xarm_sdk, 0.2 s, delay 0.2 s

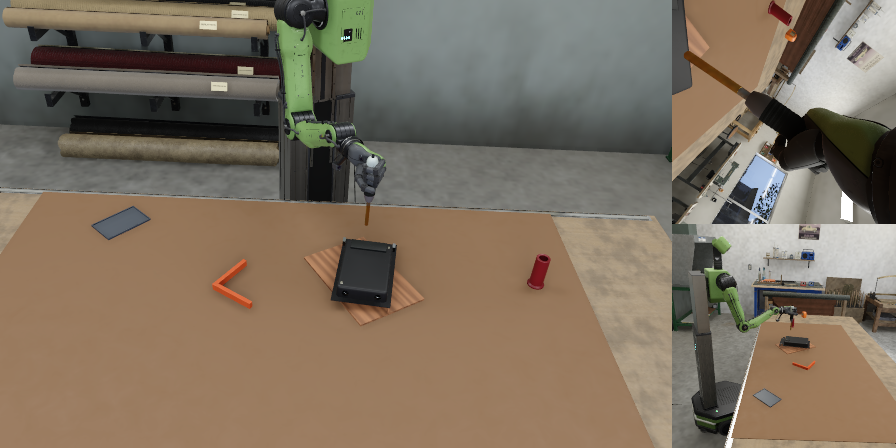R 654 -230 1080, 79 -62 -5, 62 79 -5, 0, tips 35 64 103, 20 38 68, 6 37 67, -9 34 61. Base. Camera 1782 -926 1953, -70 38 -60, 45 89 4
arm.set_servo_cartesian([654.2, -230.0, 1080.4, -137.9, 86.0, -176.0])
arm.set_gripper_position(0)
arm.move_thumb(34.6, 63.6, 103.1)
arm.move_index(20.0, 37.6, 67.8)
arm.move_middle(5.5, 36.6, 67.4)
arm.move_ring(-9.4, 33.7, 61.4)
base.move(0.0, 0.0, 0.0)

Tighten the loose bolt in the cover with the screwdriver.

arm.set_servo_cartesian([663.3, -198.8, 1082.7, -138.0, 86.0, -174.5])
arm.move_thumb(33.9, 65.2, 102.2)
arm.move_index(20.5, 44.6, 57.9)
arm.move_middle(4.9, 46.6, 58.3)
arm.move_ring(-9.8, 41.6, 54.2)
base.move(0.1, 0.0, 8.4)
